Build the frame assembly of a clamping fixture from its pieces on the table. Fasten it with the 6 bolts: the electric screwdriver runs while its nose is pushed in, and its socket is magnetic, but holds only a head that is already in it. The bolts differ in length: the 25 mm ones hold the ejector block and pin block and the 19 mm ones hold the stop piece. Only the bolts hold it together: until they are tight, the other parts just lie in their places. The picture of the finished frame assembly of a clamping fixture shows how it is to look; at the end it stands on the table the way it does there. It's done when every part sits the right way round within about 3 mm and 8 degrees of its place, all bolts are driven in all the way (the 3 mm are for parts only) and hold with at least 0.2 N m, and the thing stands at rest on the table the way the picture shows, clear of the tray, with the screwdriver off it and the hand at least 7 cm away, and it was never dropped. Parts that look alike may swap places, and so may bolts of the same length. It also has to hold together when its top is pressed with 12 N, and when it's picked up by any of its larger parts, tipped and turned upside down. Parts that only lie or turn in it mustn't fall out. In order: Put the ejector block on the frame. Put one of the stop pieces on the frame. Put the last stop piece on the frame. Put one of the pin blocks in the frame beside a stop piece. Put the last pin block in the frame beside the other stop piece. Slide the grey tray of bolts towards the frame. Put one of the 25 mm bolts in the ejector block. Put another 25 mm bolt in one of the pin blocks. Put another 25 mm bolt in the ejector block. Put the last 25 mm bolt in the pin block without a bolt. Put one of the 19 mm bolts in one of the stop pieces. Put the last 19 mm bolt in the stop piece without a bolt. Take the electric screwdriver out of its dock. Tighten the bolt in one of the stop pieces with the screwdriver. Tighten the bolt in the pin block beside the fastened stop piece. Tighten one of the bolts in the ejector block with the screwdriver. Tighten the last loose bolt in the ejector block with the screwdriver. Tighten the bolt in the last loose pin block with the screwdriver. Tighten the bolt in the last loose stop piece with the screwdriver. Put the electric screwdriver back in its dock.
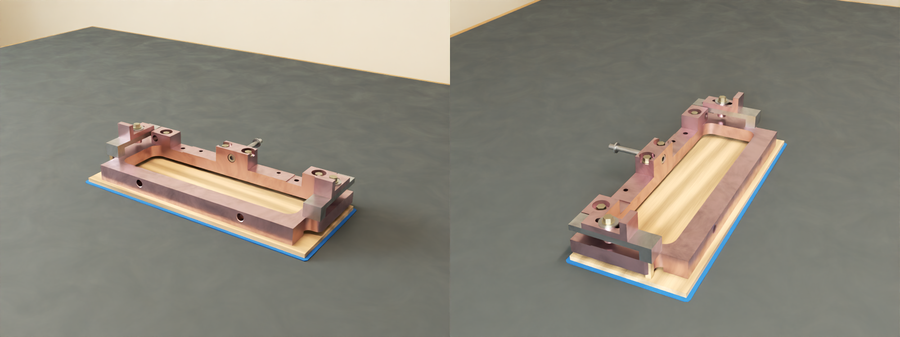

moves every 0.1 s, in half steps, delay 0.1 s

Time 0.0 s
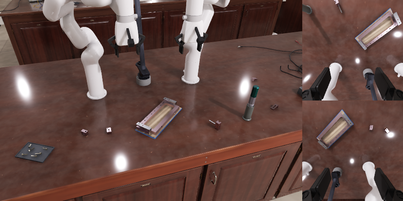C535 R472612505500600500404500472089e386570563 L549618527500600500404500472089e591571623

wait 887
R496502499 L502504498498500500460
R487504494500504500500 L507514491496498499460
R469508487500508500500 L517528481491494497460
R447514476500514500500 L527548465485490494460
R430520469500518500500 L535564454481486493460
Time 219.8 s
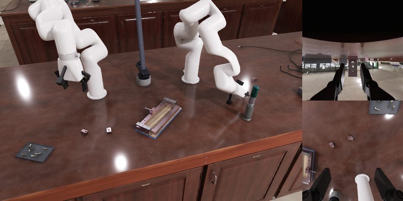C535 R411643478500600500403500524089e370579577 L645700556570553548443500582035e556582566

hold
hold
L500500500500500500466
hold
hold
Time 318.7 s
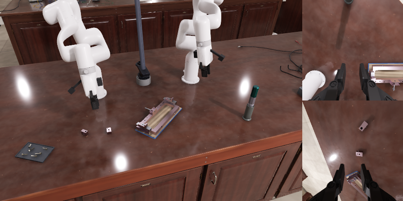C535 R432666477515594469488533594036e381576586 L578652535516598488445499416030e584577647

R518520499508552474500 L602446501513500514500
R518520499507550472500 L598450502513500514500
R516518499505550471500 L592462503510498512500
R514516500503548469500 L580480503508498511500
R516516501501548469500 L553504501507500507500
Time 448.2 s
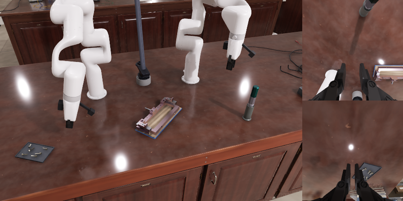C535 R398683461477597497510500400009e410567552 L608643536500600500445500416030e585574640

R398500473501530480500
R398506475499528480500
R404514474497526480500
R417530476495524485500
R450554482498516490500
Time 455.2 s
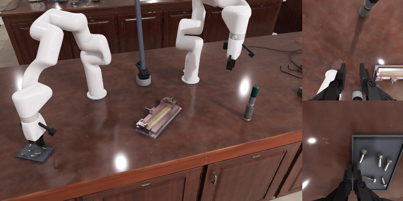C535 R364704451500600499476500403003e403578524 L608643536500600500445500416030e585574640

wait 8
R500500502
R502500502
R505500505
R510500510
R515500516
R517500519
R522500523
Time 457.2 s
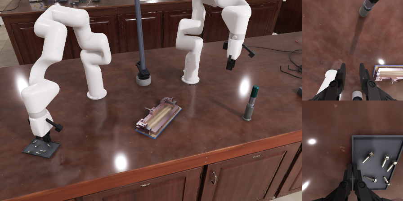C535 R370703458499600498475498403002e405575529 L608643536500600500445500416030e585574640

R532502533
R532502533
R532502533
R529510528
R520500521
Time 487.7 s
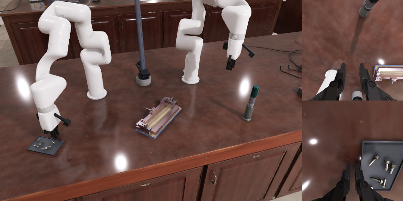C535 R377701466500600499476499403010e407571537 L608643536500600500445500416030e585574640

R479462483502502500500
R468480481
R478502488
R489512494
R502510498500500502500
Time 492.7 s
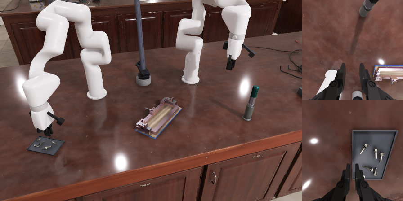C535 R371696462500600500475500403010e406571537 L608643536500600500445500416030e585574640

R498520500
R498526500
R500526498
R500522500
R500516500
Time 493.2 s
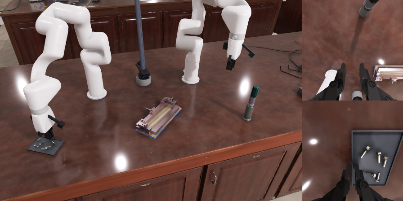C535 R371702462500600500475500403010e406573533 L608643536500600500445500416030e585574640

R502510500
hold
R500502500500500500490
hold
hold
hold
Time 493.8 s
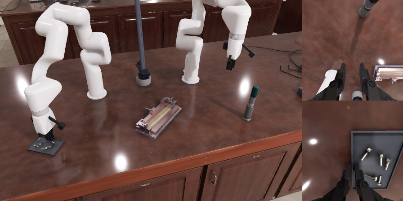C535 R371704462500600499475500403010e406574532 L608643536500600500445500416030e585574640

hold
hold
hold
hold
hold
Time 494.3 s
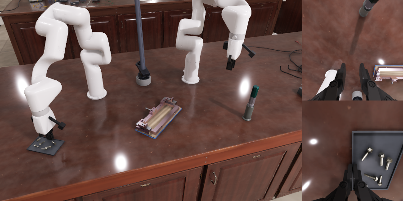C535 R371704462500600500475500403003e406574532 L608643536500600500445500416030e585574640

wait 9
R500500500
R500500502
R503500504
R508500509
R513500514
R517500517
R520500521502498498500
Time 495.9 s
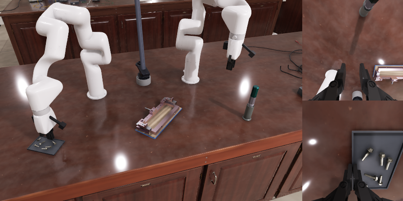C535 R372704463500600498474498403003e406573533 L608643536500600500445500416030e585574640

R522500525
R524500524
R524500524
R524500524
R527502526
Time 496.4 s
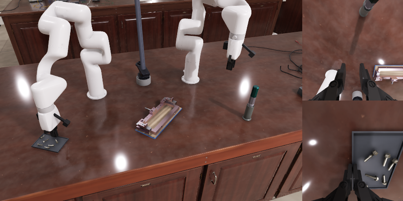C535 R376704467499600498474497404003e407571537 L608643536500600500445500416030e585574640

R526502524
R524502520
R519502519
R515502516
R512502512
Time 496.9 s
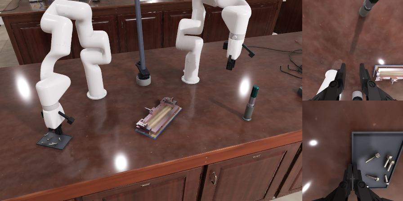C535 R380703471500600498474498404003e407570541 L608643536500600500445500416030e585574640

hold
hold
hold
hold
hold
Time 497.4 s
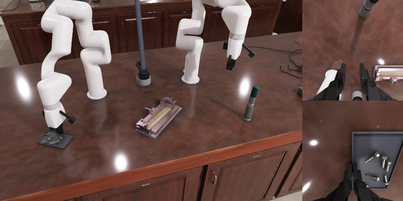C535 R381703472500600498474498403003e407570541 L608643536500600500445500416030e585574640

hold
hold
hold
R507502505502498500514
R507502505502498500504
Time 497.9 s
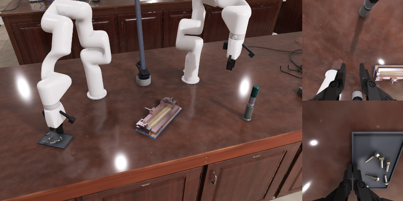C535 R381703472500600498474498403003e407570541 L608643536500600500445500416030e585574640

hold
hold
hold
hold
hold
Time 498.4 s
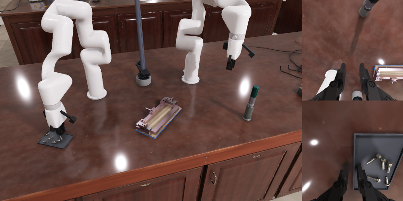C535 R382704473500600499475499403020e407570542 L608643536500600500445500416030e585574640

hold
hold
hold
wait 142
R500496500
R498484500
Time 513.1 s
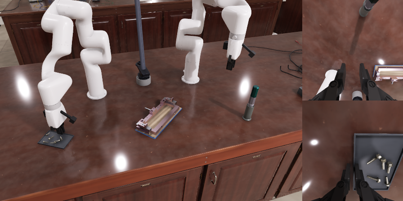C535 R382704473500600499475499403010e407570542 L608643536500600500445500416030e585574640

R498464500
R499434496500496500500
R499414494500488502500
R493410493501470506500
R491426497504452510500
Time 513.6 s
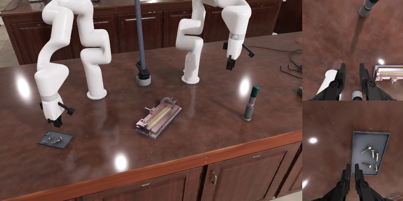C535 R381689472499600498481498402010e407567553 L608643536500600500445500416030e585574640

R493448495502444512500
R495468493500442512500
R495486495500440512500
R494490491496440513509
R495498495496442511500
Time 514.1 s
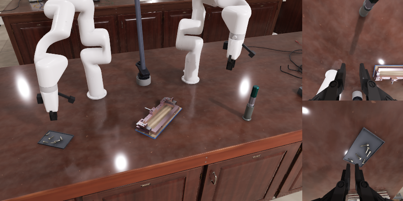C535 R379678471489599496533499406010e406566563 L608643536500600500445500416030e585574640

R495498493494442511500
R495502493494442511500
R497502492491442510500
R495500493489442508500
R494500491489440506500
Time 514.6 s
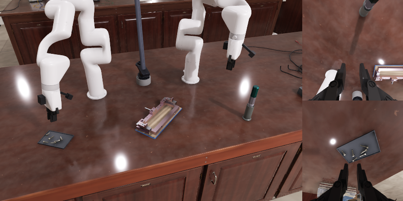C535 R378678469486597482577500436019e405566567 L608643536500600500445500416030e585574640

R494500491489442506500
R497500492487442504500
R497500492487444504500
R495500493488442502500
R496500490488440500500
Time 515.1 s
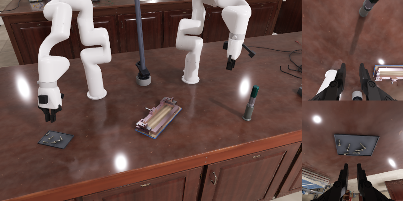C535 R377678466495594466599500485019e402567570 L608643536500600500445500416030e585574640

R495500493486442500500
R497500492486442498500e437518521
R497500494487442496500
R497498494489442496500
R495498495489442494500
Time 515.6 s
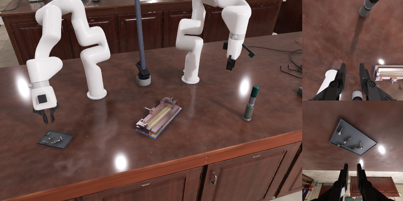C535 R376678464518589459592500539019e387571574 L608643536500600500445500416030e585574640

R495498495489442494500
R495500495490440491500
R497498494490440491500
R495498497492442491500
R497498496494442489500
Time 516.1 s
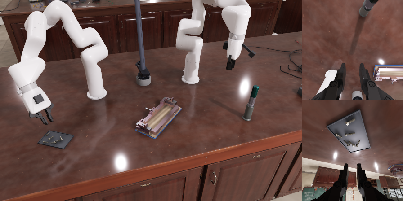C535 R375678463544584467559500581019e368581577 L608643536500600500445500416030e585574640

R497498494496442489500
R495500497498442488500
R495498495498440488500
R495498497500442488500
R495496495500440488500
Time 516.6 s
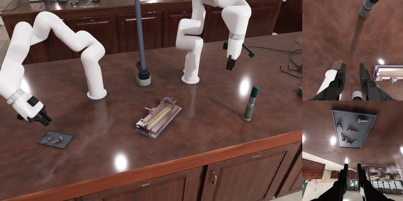C535 R374678462564577494509500600019e352595568 L608643536500600500445500416030e585574640

R495498497502440487500
R493498497504440487500
R493498497506440489500
R493498495506440489500
R495502495507440491500
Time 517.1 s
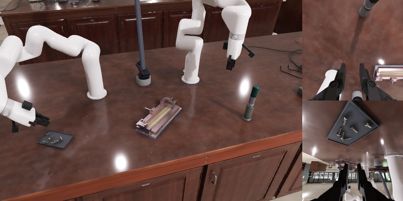C535 R373678462565569531456501590019e346609546 L608643536500600500445500416030e585574640

R493514495509442492500
R497530494509442492500
R495550497509450494500
R498566498508466497500
R498566500504482499500
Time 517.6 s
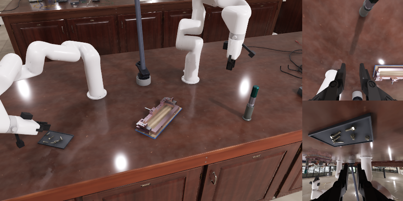C535 R372687461547561564419501559019e353622521 L608643536500600500445500416030e585574640

R496556501
R501532496
R500516498e503500495
R500506500
hold
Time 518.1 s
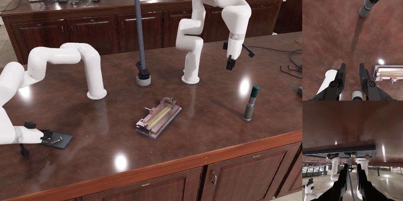C535 R371697461544560567416500555019e356629516 L608643536500600500445500416030e585574640

hold
hold
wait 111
R500500500500498500500
R500504500
R500510500500496502500
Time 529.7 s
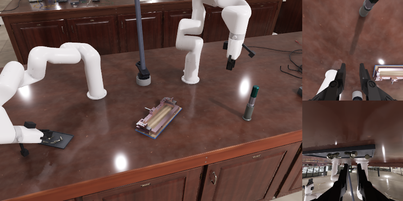C535 R371697461544560567416500555019e356628516 L608643536500600500445500416030e585574640

R500518498
R502520498
R498520500
R500514500
R500508498
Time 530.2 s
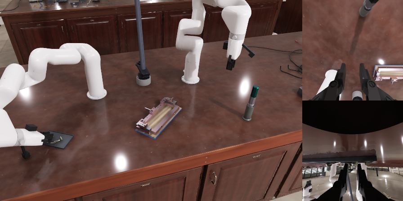C535 R371701461542560568415499553019e356630515 L608643536500600500445500416030e585574640

R500504500
hold
R500502500500500500481
hold
hold
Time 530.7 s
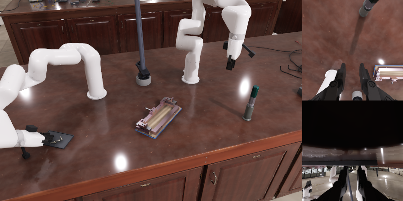C535 R371702460542560568415500553017e357631514 L608643536500600500445500416030e585574640

hold
hold
hold
hold
hold
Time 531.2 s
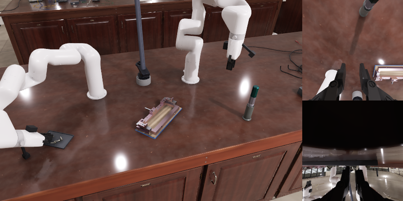C535 R371702460542560568415500553011e357631514 L608643536500600500445500416030e585574640

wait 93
R500500502
R500490500
R500476500
R502448498
R504422501498504502500
R523412506493512505500
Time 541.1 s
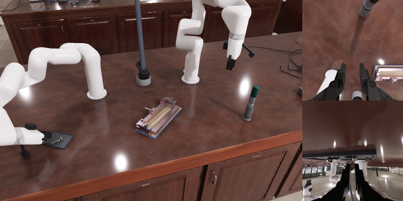C535 R371697461542560568415499553011e356628515 L608643536500600500445500416030e585574640

R547418514487522508500e470420576
R576442518482532513500
R595464520479544518500
R602486527479548520500
R604494529477550522500e506420617
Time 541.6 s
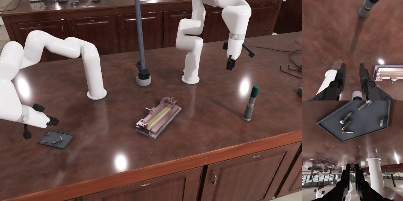C535 R386679464548573550429498571011e350609535 L608643536500600500445500416030e585574640

R606498529478550526500
R605504531480552528500
R605502531485550529500
R605502531487550529500
R607500533491548530500
